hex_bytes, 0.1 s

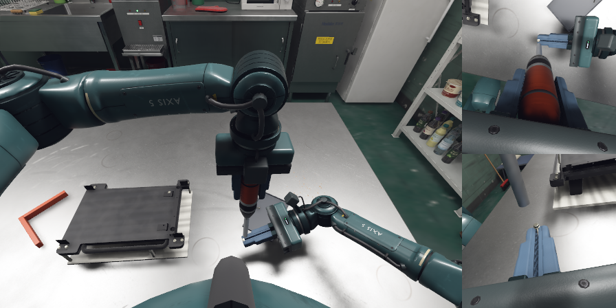R 42 543 251, -94 26 -25, -25 0 97, 2. L 33 330 244, 0 100 0, 100 0 3, 34. Base. Head 0 44. Camera 1377, 0 69 72, 100 0 0

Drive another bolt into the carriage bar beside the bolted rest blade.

800800800800800800F60800800800800800800C7D800800800800800
